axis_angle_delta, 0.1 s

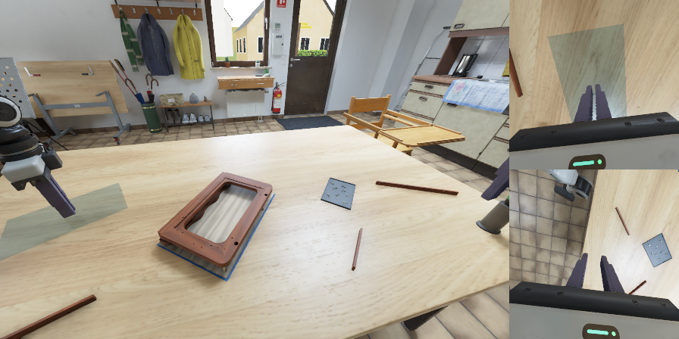R 369 -400 238, -1 0 -100, 95 30 -1, 30. L 501 493 82, 0 0 -100, 76 65 0, 8. Base. Camera 159 0 434, 84 0 -55, 0 -100 0

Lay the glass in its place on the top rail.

right position: 0.0 0.0 0.0
left position: 0.4 -3.1 1.4; rotation: 0.00 0.00 -1.00 11.7; gripper: 0.0
base: 0.0 0.0 0.0
